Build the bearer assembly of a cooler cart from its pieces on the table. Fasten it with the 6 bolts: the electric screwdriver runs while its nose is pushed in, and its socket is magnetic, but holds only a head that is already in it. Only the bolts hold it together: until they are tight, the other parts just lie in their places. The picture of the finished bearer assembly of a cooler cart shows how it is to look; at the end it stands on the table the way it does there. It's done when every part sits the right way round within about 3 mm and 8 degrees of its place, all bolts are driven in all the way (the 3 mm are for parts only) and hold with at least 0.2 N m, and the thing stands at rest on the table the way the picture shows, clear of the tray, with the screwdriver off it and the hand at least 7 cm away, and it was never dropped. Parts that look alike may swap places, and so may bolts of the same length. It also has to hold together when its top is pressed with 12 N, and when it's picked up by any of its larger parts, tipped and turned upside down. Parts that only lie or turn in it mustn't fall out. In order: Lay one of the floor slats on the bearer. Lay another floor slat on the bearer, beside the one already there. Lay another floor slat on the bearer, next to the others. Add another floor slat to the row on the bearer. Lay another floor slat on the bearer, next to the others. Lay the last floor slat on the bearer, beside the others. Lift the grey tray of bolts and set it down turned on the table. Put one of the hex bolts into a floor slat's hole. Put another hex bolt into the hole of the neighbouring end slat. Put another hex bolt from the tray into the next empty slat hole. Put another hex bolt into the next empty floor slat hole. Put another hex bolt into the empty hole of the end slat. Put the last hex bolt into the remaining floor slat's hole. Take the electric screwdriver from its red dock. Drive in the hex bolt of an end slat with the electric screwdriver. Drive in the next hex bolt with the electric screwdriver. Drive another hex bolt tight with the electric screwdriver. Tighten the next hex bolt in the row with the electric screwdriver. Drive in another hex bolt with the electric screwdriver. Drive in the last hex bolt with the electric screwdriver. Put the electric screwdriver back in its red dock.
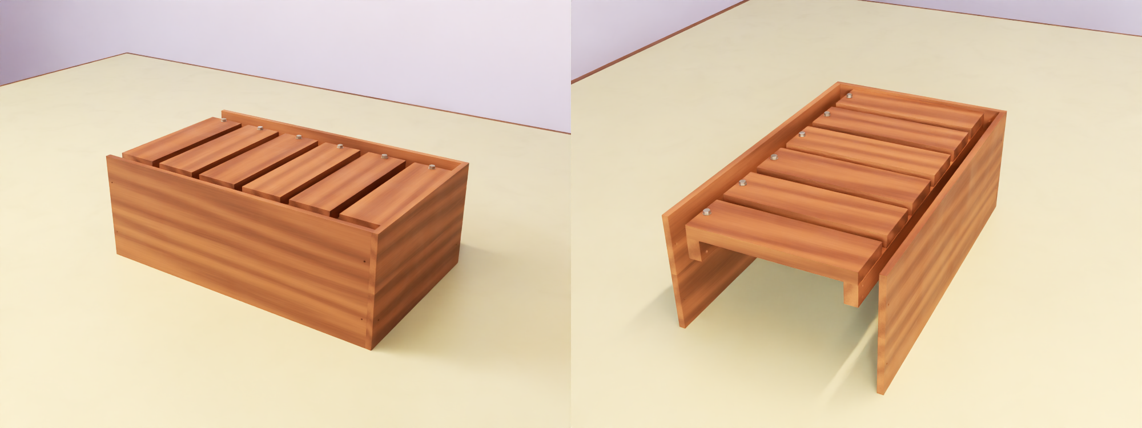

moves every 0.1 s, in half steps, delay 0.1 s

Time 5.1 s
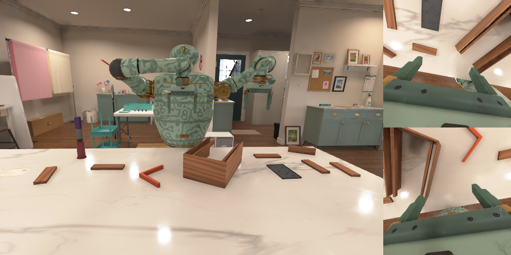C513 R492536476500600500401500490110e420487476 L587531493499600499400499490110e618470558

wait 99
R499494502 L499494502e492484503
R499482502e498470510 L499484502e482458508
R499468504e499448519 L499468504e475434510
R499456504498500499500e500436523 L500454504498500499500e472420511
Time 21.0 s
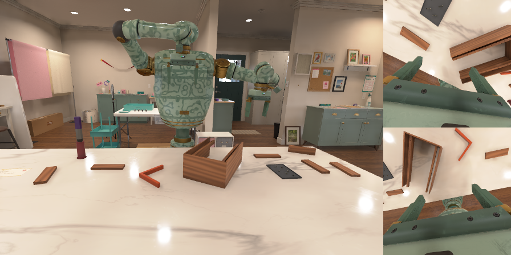C513 R492502475499600500401499490110e421443489 L582539486496600502411497455110e620496544

L481496484496504494500
L491498495
hold
hold
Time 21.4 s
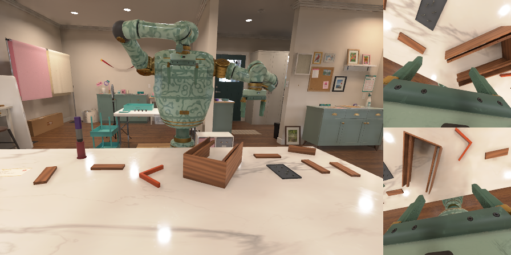C513 R492502476499600500401499490110e421443489 L578538483499600500410499457110e619497541

hold
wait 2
R505500504501502496500
R511504511505504491500
R518508520512506485500e490518494
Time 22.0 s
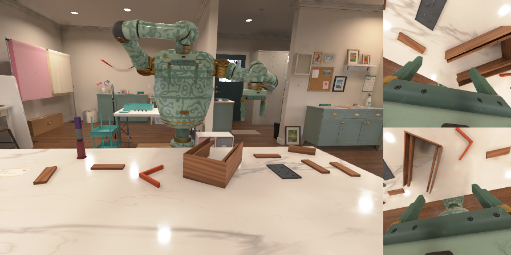C513 R494502476502600502400502491110e421445488 L578538483499600500410499457110e619497541

R528510528519508479500
R538510536523512473500e483536489
R547506544531518465500e476544489
R552498548539524459500e472552489
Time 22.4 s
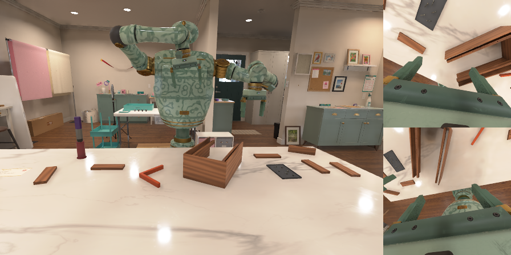C513 R502504484523596518403522503110e417452486 L578538483499600500410499457110e619497541

R556484550547530456500 Le502494501
R558470548557538453500e465572491
R557452541566544452500
R551436528576550452500e456586502
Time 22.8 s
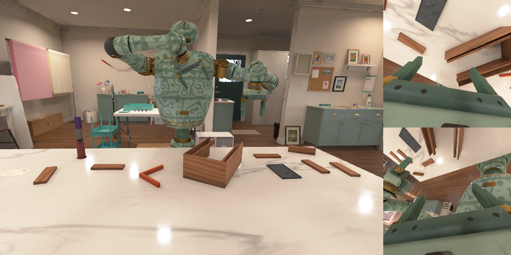C513 R514498493558571540419543541110e410466484 L578538483499600500410499457110e619496541

R541420505585554451500e451584509
R525412480595558453500
R505410448607562456500
R483416416613562458500e446590535
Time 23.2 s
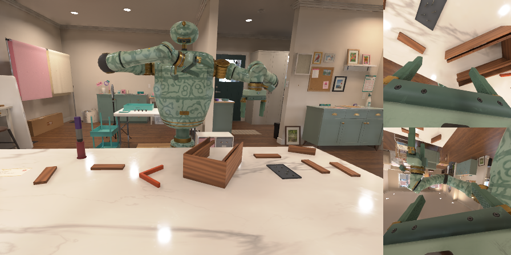C513 R519480489591516538460516590110e400485488 L578538483499600500410499457110e619496541

R458438392618562460500
R435466370624562462500
R410500356628560462500
R391538355628558464500
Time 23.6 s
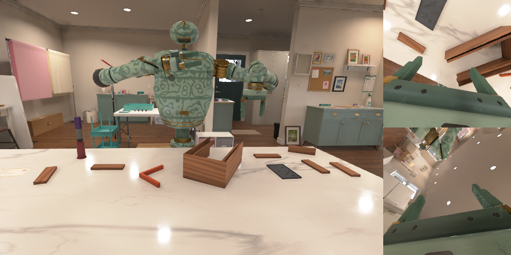C513 R506473463596477488495439579110e388500498 L578538483499600500410499457110e619496541

R374578365628558464500
R365610388623558464500
R358634417617560468500
R358652447614560471500
